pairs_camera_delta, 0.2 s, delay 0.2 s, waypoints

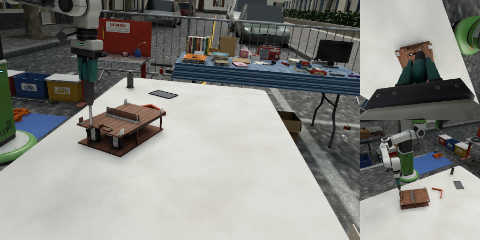R -306 -144 989, -8 94 34, -87 -23 43, 32. Base. Camera 1266, 7 -93 -36

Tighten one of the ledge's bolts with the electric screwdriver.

position x=+0 y=-4 z=-3 rotation rx=-0.6 ry=+0.7 rz=+0.4 grip=-32 | base forward=+0 left=+0 turn_left=+0.0
